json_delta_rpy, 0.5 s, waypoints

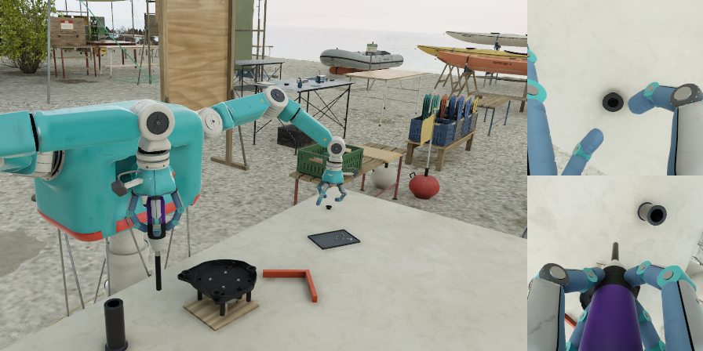R 399 -209 287, 2 0 -100, -80 60 -1, 28, tips 0 -22 120, 20 0 119, 0 19 119, -21 0 120. L 277 736 40, 0 -1 -100, 100 0 0, 36, tips 0 25 111, 93 0 112, 0 -25 111, -96 0 109. Base. Camera 1049 -732 675, -57 76 -32, 79 61 5

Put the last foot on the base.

{"right": {"position": {"x": -0.2, "y": 0.2, "z": 1.1}, "rotation": {"roll": -0.1, "pitch": -0.1, "yaw": 0.0}, "grip": 0.10, "thumb": {"thumb_x": -1.0, "thumb_y": 24.1, "thumb_z": -15.0}, "index": {"index_x": -34.0, "index_y": -1.0, "index_z": -26.0}, "middle": {"middle_x": -4.0, "middle_y": -31.0, "middle_z": -22.0}, "ring": {"ring_x": 36.0, "ring_y": -1.0, "ring_z": -27.0}}, "left": {"position": {"x": -5.6, "y": -2.5, "z": -33.4}, "rotation": {"roll": 0.0, "pitch": 0.5, "yaw": -0.2}, "grip": 0.27, "thumb": {"thumb_x": 0.0, "thumb_y": -0.9, "thumb_z": 0.4}, "index": {"index_x": 3.6, "index_y": 0.0, "index_z": -2.6}, "middle": {"middle_x": 0.0, "middle_y": 1.1, "middle_z": 0.7}, "ring": {"ring_x": -0.6, "ring_y": 0.0, "ring_z": -0.3}}}
